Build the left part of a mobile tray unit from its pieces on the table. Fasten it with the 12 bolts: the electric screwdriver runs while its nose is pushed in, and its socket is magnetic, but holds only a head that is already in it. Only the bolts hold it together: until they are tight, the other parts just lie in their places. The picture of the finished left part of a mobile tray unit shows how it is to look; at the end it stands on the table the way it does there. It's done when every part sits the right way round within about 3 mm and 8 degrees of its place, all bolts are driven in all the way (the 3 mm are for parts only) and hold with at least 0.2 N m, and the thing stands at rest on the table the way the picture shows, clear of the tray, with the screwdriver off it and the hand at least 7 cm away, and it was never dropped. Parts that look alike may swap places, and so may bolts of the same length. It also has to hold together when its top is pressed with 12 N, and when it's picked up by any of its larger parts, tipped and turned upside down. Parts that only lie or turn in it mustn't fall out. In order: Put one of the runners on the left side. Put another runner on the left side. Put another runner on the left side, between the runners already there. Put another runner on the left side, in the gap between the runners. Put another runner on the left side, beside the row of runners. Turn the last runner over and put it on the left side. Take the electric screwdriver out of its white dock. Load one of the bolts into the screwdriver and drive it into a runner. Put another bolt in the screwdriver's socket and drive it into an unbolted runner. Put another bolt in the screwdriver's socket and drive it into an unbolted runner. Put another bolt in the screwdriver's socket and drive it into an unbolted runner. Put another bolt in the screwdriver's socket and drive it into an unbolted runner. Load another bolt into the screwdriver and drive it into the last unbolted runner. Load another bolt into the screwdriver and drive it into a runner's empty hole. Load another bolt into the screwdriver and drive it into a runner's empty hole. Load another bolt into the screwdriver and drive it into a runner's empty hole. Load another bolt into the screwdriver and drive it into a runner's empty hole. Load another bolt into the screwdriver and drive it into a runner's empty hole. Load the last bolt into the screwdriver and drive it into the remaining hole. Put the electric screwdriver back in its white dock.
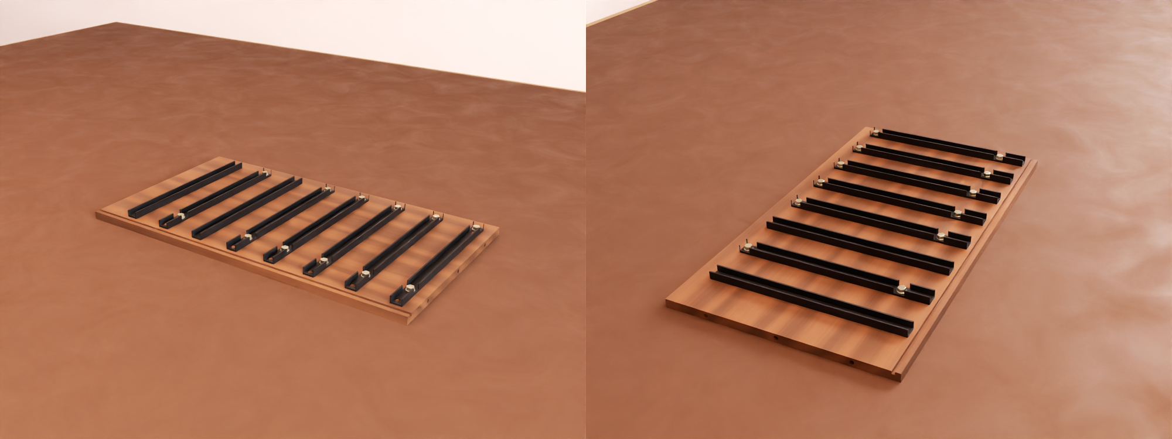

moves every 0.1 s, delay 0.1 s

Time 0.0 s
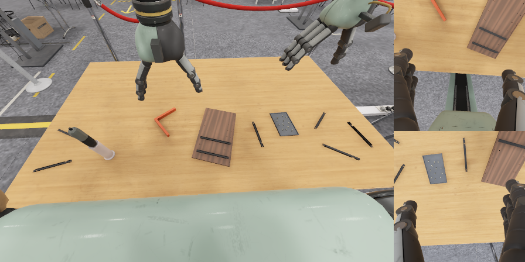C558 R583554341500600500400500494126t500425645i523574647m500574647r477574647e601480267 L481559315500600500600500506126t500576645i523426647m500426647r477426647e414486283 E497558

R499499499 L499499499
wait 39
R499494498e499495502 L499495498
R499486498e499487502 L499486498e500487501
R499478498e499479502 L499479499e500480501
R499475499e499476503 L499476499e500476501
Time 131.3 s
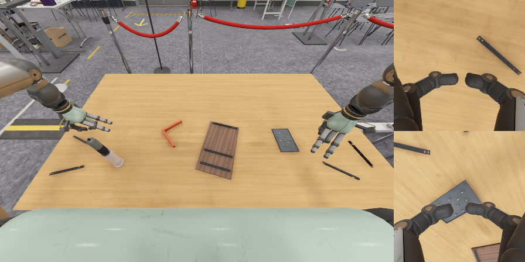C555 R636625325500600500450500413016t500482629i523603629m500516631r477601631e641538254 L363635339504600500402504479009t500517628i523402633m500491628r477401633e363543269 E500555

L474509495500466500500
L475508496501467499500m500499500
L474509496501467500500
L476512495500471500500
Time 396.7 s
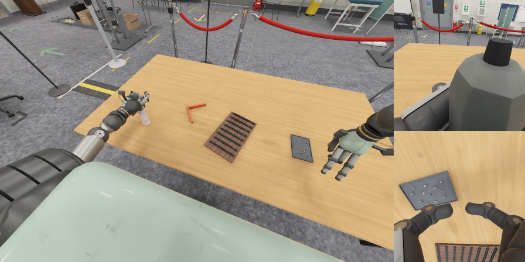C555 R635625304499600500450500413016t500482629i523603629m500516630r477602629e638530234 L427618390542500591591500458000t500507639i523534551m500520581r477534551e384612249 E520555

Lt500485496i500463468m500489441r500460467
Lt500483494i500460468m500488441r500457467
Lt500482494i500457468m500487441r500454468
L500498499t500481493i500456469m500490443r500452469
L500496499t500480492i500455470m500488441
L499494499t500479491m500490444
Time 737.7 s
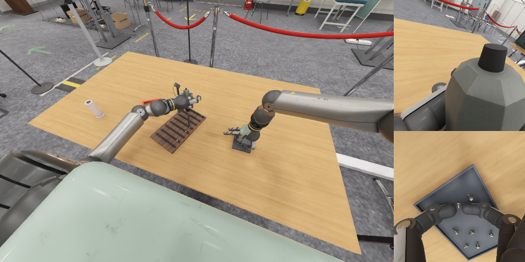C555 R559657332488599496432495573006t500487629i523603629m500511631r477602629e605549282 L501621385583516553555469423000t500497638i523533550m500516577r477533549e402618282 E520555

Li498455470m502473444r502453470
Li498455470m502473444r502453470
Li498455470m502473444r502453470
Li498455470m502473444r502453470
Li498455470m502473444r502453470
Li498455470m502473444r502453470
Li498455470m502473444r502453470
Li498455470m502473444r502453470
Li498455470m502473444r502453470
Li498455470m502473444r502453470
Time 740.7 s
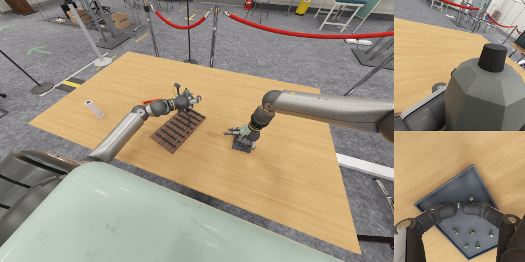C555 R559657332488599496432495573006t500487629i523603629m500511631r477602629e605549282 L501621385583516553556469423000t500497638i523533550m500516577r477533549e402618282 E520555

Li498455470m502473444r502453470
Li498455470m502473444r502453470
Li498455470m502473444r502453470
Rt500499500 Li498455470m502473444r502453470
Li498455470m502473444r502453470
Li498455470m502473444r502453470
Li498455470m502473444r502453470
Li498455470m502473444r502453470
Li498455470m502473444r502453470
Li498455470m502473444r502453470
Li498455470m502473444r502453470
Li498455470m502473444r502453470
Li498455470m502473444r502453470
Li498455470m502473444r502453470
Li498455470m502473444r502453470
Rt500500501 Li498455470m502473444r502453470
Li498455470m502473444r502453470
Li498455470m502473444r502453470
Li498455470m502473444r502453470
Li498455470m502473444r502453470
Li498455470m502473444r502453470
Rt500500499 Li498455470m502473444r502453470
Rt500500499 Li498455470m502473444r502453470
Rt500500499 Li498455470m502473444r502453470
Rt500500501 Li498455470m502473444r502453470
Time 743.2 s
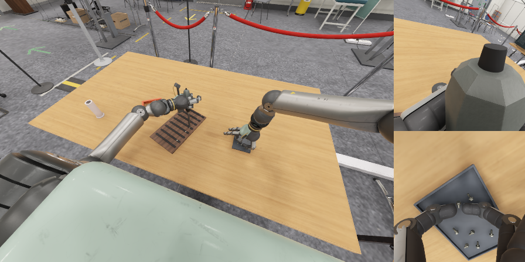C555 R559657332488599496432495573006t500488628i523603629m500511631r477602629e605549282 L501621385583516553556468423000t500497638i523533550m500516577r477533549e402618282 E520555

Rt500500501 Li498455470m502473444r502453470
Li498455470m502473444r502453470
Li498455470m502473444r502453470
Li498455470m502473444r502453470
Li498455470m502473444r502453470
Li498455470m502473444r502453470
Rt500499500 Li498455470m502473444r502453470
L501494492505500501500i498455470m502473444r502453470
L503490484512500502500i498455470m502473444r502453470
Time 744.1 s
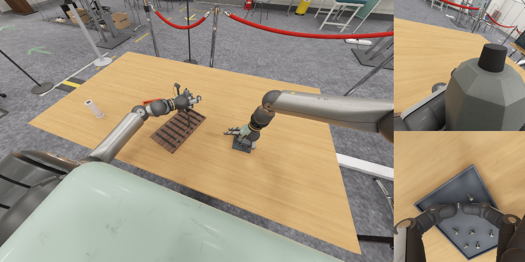C555 R559657332488599496432495573006t500488629i523603629m500511631r477602629e605549282 L501621385583515554556469423000t500497638i523533550m500516577r477533549e402618282 E520555

L504489478515500503500i498455470m502473444r502453470
L504490477515500503500i498455470m502473444r502453470
L504492477516500503500i498455470m502473444r502453470
L504494477516501502500i498455470m502473444r502453470
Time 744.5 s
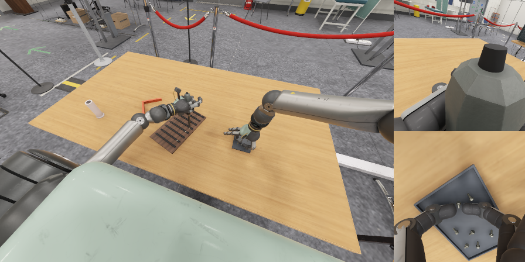C555 R559657332488599496432495573006t500487629i523603629m500511631r477602629e605549282 L502617376583507556556489418000t500497638i523533550m500516577r477533549e400620275 E520555

L503496484510501502500i498455470m502473444r502453470
L501499494504500501500i498455470m502473444r502453470
Li498455470m502473444r502453470
Li498455470m502473444r502453470
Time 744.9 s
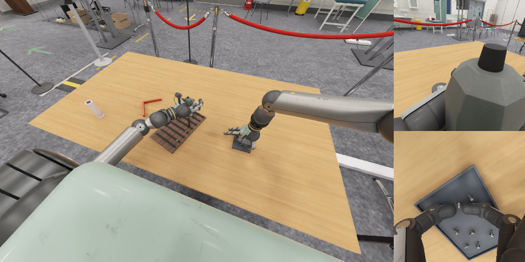C555 R559657332488599496432495573006t500487629i523603629m500511631r477602629e605549282 L503615371583501556556501417000t500497638i523533550m500516577r477533549e398620270 E520555

Rt500501500 Li498455470m502473444r502453470
Li498455470m502473444r502453470
Li498455470m502473444r502453470
Li498455470m502473444r502453470
Li498455470m502473444r502453470
L500498499i498455470m502473444r502453470
L500495499i498455470m502473444r502453470
Rt500499500 L500493499i498455470m502473444r502453470
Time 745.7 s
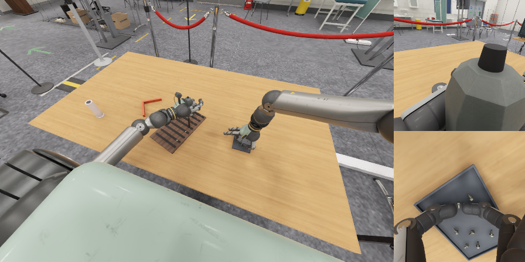C555 R559657332488599496432495573006t500488629i523603629m500511631r477602629e605549282 L503615371583502556556501417000t500497638i523533550m500516577r477533549e398620270 E520555

L501492499i498455470m502473444r502453470
Rt500499501 L500495504496500499500i498455470m502473444r502453470
L499500511491500499500i498455470m502473444r502453470
L497505520484500498500i498455470m502473444r502453470
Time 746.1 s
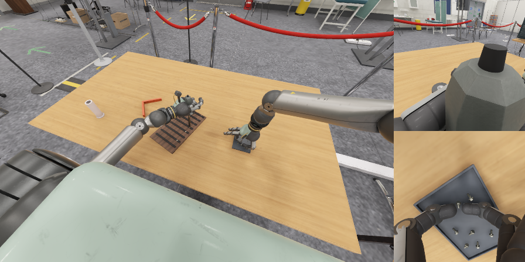C555 R559657332488599496432495573006t500487629i523603629m500511631r477602629e605549282 L503613372583502556556498417000t500497638i523533550m500516577r477533549e399620271 E520555

L495509526479500497500i498455470m502473444r502453470
L496509524481500498500i498455470m502473444r502453470
L498507517485500499500i498455470m502473444r502453470
L499504508491500500500i498455470m502473444r502453470
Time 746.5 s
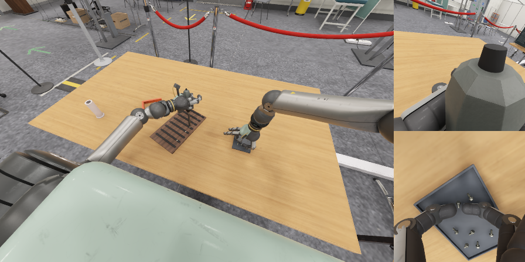C555 R559657332488599496432495573006t500487629i523603629m500511631r477602629e605549282 L501617382583512554555475421000t500497638i523533550m500516577r477533549e401619279 E520555

Li498455470m502473444r502453470
L500499498499500501500i498455470m502473444r502453470
Rt500501500 L501498498i498455470m502473444r502453470
Li498455470m502473444r502453470
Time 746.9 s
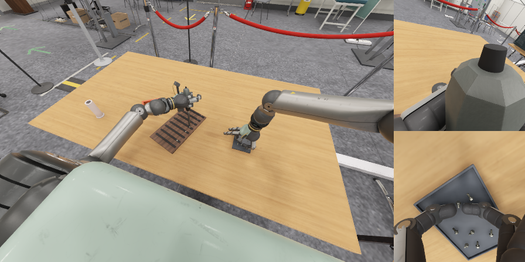C555 R559657332488599496432495573006t500487629i523603629m500511631r477602629e605549282 L501619385583516553555468423000t500497638i523533550m500516577r477533549e402618282 E520555

Li498455470m502473444r502453470
Li498455470m502473444r502453470
Li498455470m502473444r502453470
Rt500499500 Li498455470m502473444r502453470
Li498455470m502473444r502453470
Li498455470m502473444r502453470
Li498455470m502473444r502453470
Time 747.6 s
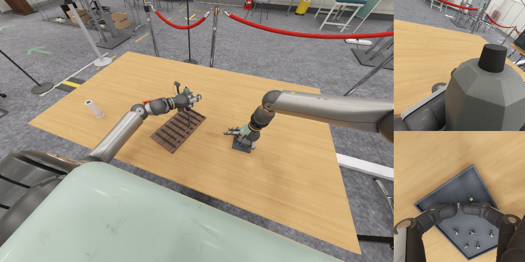C555 R559657332488599496432495573006t500488629i523603629m500511631r477602629e605549282 L501619385583516553555468423000t500497638i523533550m500516577r477533549e402618282 E520555

Li498455470m502473444r502453470
Li498455470m502473444r502453470
Li498455470m502473444r502453470
Li498455470m502473444r502453470
Rt500499501 Li498455470m502473444r502453470
Li498455470m502473444r502453470
Li498455470m502473444r502453470
Li498455470m502473444r502453470
Li498455470m502473444r502453470
Li498455470m502473444r502453470
Li498455470m502473444r502453470
Li498455470m502473444r502453470
Li498455470m502473444r502453470
Li498455470m502473444r502453470
Li498455470m502473444r502453470
Li498455470m502473444r502453470
Li498455470m502473444r502453470
Li498455470m502473444r502453470
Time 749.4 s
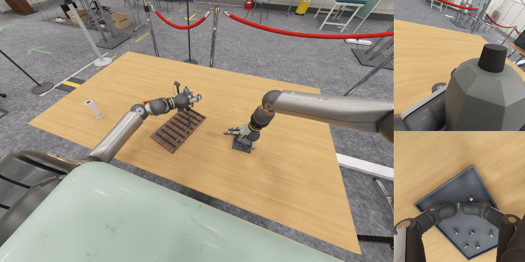C555 R559657332488599496432495573006t500487629i523603629m500511631r477602629e605549282 L501619385583516553555468423000t500497638i523533550m500516577r477533549e402618282 E520555

Rt500500501 Li498455470m502473444r502453470
Li498455470m502473444r502453470
Li498455470m502473444r502453470
Li498455470m502473444r502453470
Li498455470m502473444r502453470
Li498455470m502473444r502453470
Li498455470m502473444r502453470
Li498455470m502473444r502453470
Rt500499500 Li498455470m502473444r502453470
Li498455470m502473444r502453470
Li498455470m502473444r502453470
Li498455470m502473444r502453470
Li498455470m502473444r502453470
Li498455470m502473444r502453470
Li498455470m502473444r502453470
Li498455470m502473444r502453470
Rt500499501 Li498455470m502473444r502453470
Li498455470m502473444r502453470
Li498455470m502473444r502453470
Li498455470m502473444r502453470
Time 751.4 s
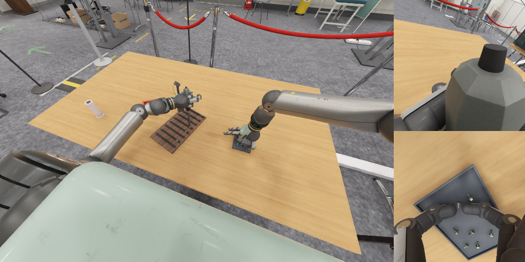C555 R559657332488599496432495573006t500487629i523603629m500511631r477602629e605549282 L501619385583516553555468423000t500497638i523533550m500516577r477533549e402618282 E520555

Li498455470m502473444r502453470
Li498455470m502473444r502453470
Li498455470m502473444r502453470
Li498455470m502473444r502453470
Li498455470m502473444r502453470
Li498455470m502473444r502453470
Li498455470m502473444r502453470
Rt500500501 Li498455470m502473444r502453470
Li498455470m502473444r502453470
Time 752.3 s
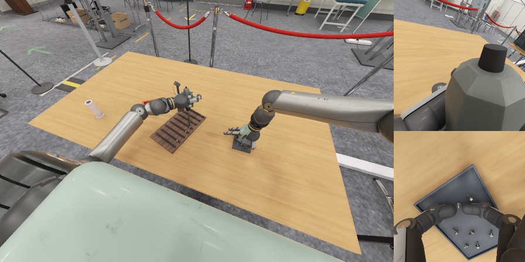C555 R559657332488599496432495573006t500487629i523603629m500511631r477602629e605549282 L501619385583516553555468423000t500497638i523533550m500516577r477533549e402618282 E520555

Li498455470m502473444r502453470
Li498455470m502473444r502453470
Lt500485493i498455470m502473444r502453470
Li498455470m502473444r502453470
Li498455470m502473444r502453470
Li498455470m502473444r502453470
Rt500499500 Li498455470m502473444r502453470
Li498455470m502473444r502453470
Li498455470m502473444r502453470
Li498455470m502473444r502453470
Li498455470m502473444r502453470
Li498455470m502473444r502453470
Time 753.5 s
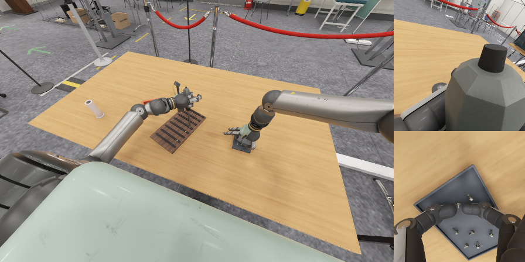C555 R559657332488599496432495573006t500487629i523603629m500511631r477602629e605549282 L501619385583516553555468423000t500498638i523533550m500516577r477533549e402618282 E520555

Li498455470m502473444r502453470
Li498455470m502473444r502453470
Lt500484492i498455470m502473444r502453470
Li498455470m502473444r502453470
Li498455470m502473444r502453470
Li498455470m502473444r502453470
Li498455470m502473444r502453470
Li498455470m502473444r502453470
Li498455470m502473444r502453470
Li498455470m502473444r502453470
Li498455470m502473444r502453470
Li498455470m502473444r502453470
Rt500500501 Li498455470m502473444r502453470
Lt500484491i498455470m502473444r502453470
Li498455470m502473444r502453470
Li498455470m502473444r502453470
Rt500499501 Li498455470m502473444r502453470
Li498455470m502473444r502453470
Li498455470m502473444r502453470
Lt500485493i498455470m502473444r502453470
Li498455470m502473444r502453470
Li498455470m502473444r502453470
Li498455470m502473444r502453470
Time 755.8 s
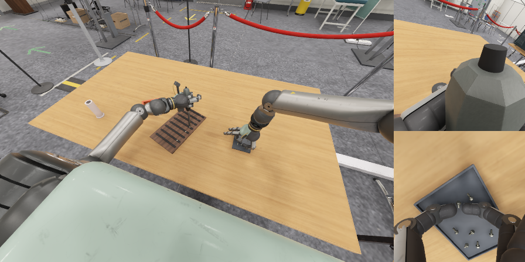C555 R559657332488599496432495573006t500487629i523603629m500511631r477602629e605549282 L501619385583516553555468423000t500497637i523533550m500516577r477533549e402618282 E520555

Li498455470m502473444r502453470
Li498455470m502473444r502453470
Rt500499500 Lt500485493i498455470m502473444r502453470
L500499499i498455470m502473444r502453470
L500500500i498455470m502473444r502453470
L500501500i498455470m502473444r502453470
L501501499i498455470m502473444r502453470
